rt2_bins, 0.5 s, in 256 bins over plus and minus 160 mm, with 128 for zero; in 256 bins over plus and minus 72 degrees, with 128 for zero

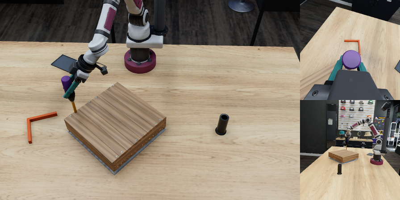R 437 -253 227, 16 -60 -78, -96 -26 1, 36. Camera 1241 123 1080, -67 -4 -74, -5 100 -1

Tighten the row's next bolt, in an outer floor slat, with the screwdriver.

0 128 128 127 128 128 128 252
